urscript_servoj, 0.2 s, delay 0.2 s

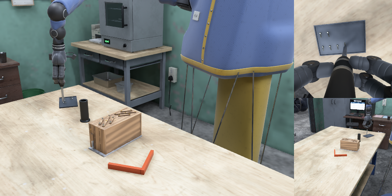R joints 108 47 -126 103 -68 3 71, 764 -381 124, 4 -7 -100, 31 95 -6, 16, tips 0 -24 159, 15 18 158, -15 11 159. Torso joints 704. Base. Camera 939 1100 593, -39 -85 -37, -91 41 0
servoj([1.8873, 0.8161, -2.1967, 1.7903, -1.1810, 0.0495, 1.2403])
rq_move(229)
set_thumb([0.000, -0.024, 0.159])
set_index([0.015, 0.018, 0.158])
set_middle([-0.015, 0.011, 0.159])
set_torso([0.704])
set_base([0.000, 0.000, 0.0000])

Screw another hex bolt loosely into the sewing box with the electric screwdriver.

servoj([1.8585, 0.8215, -2.1680, 1.7882, -1.1961, 0.0346, 1.2725])
rq_move(253)
set_thumb([0.000, -0.012, 0.153])
set_index([0.015, 0.004, 0.151])
set_middle([-0.015, 0.007, 0.157])
set_torso([0.706])
